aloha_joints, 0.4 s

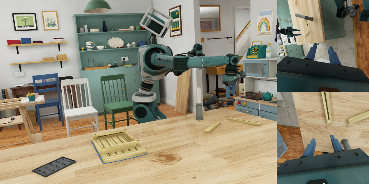R joints 80 63 -81 86 -85 86 64, 488 -363 156, 0 17 -99, -67 -74 -12, 50. L joints 39 50 -14 120 106 -96 57, 374 173 294, 0 -71 -71, 0 71 -71, 38. Torso joints 376. Base. Camera 166 -1865 447, -15 98 -16, 99 14 -8
[0.687, 0.867, -0.237, 2.095, 1.851, -1.676, 0.994, 0.35, 1.388, 1.103, -1.410, 1.508, -1.492, 1.504, 1.120, 0.45, 0.376, 0.000, 0.000, 0.000]

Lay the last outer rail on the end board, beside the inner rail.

[0.691, 0.866, -0.237, 2.093, 1.853, -1.678, 0.996, 0.35, 1.350, 0.995, -1.509, 1.231, -1.624, 1.409, 0.963, 0.45, 0.375, 0.000, 0.000, 0.000]
